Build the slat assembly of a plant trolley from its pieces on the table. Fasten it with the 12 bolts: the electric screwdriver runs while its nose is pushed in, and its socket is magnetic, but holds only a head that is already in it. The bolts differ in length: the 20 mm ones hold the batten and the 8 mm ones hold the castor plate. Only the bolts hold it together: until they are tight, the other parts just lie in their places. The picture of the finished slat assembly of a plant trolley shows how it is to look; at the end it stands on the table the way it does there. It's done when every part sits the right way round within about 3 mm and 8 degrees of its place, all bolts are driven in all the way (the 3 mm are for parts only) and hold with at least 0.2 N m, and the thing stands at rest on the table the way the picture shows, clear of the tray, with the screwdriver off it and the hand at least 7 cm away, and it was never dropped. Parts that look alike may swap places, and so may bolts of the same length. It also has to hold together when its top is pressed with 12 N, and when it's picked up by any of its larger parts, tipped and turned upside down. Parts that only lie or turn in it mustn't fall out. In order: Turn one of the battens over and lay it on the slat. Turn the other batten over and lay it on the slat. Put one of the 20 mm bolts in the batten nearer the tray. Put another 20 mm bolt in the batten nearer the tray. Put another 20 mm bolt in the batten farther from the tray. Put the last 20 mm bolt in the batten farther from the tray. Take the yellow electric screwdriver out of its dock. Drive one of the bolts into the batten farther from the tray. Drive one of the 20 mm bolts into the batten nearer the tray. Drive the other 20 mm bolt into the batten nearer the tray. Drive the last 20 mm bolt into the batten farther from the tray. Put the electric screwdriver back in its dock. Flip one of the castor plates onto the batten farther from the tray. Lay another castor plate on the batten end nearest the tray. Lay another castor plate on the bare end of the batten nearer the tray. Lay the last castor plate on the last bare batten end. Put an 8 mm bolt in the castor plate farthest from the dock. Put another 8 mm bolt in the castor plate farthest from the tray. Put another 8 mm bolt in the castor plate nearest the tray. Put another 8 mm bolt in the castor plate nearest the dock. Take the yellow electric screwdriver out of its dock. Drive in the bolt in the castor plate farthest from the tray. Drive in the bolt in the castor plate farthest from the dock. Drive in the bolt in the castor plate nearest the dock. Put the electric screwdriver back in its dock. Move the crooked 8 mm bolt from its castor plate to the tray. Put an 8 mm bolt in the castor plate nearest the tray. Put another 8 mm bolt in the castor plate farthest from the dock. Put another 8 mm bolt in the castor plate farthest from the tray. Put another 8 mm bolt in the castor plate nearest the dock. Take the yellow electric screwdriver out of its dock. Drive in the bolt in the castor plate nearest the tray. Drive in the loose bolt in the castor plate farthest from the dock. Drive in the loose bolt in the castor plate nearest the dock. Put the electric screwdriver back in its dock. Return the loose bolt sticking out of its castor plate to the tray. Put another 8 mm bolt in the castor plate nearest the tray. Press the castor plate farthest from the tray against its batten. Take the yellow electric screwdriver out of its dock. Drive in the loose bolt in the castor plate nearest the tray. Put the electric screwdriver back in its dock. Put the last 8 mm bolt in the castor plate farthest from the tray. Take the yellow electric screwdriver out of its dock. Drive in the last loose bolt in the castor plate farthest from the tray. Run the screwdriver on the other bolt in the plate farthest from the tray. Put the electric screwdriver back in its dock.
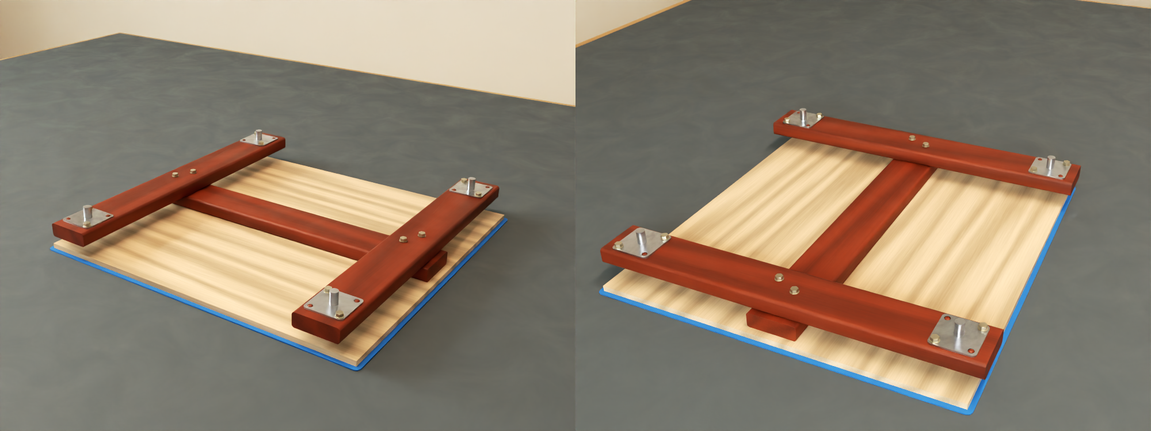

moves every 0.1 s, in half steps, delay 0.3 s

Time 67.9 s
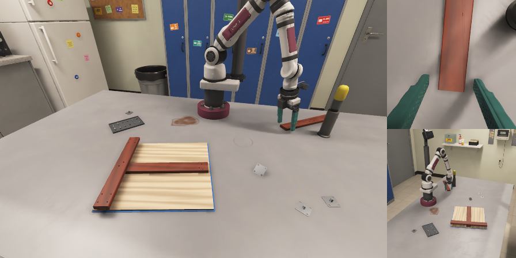C531 R602606425519598507533500406066

hold
R500500500500500500497
R500500500500500500508
R500500500500500500508
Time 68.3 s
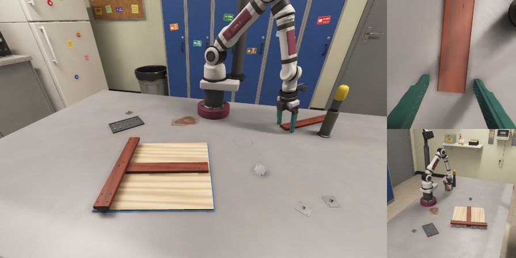C531 R602607425519598507533500406066

R500498500500500500508
hold
R500500500500500500497
hold
